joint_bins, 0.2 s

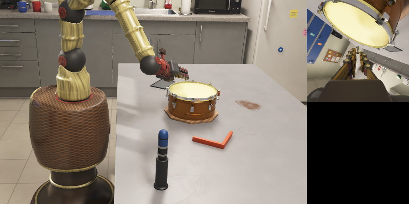R joints 41 4 33 107 76 72 8, 548 -113 192, 61 69 -38, -77 43 -47, 11. Torso joints 64. Base. Camera 264 -1623 694, 9 92 -39, 100 -8 3

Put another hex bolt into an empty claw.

139 127 132 136 156 124 142 11 128 128 128 128
